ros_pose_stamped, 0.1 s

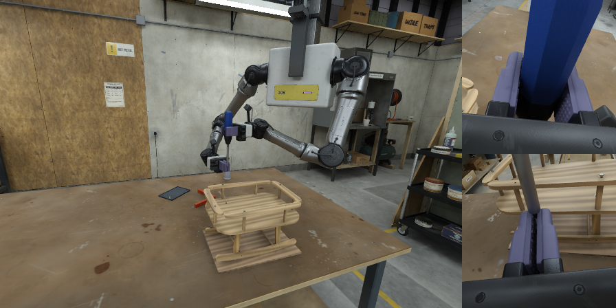R 374 -193 214, 43 90 -1, 90 -43 0, 3. L 386 -189 380, 88 -47 -1, -47 -88 0, 32. Base. Camera 1154 319 519, -82 -51 -25, -54 84 3
right_pose: {position: {x: 0.3737, y: -0.1929, z: 0.2142}, orientation: {x: -0.600, y: -0.379, z: -0.595, w: 0.376}}
right_gripper: {position: 0.0026}
left_pose: {position: {x: 0.3862, y: -0.1890, z: 0.3797}, orientation: {x: 0.689, y: -0.173, z: 0.683, w: 0.171}}
left_gripper: {position: 0.0318}
base: {forward: 0.0000, left: 0.0000, turn_left: 0.000}

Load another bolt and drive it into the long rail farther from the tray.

right_pose: {position: {x: 0.3741, y: -0.1930, z: 0.2132}, orientation: {x: -0.598, y: -0.380, z: -0.597, w: 0.377}}
right_gripper: {position: 0.0051}
left_pose: {position: {x: 0.3867, y: -0.1893, z: 0.3775}, orientation: {x: 0.690, y: -0.173, z: 0.682, w: 0.170}}
left_gripper: {position: 0.0199}
base: {forward: -0.0001, left: -0.0001, turn_left: 0.000}
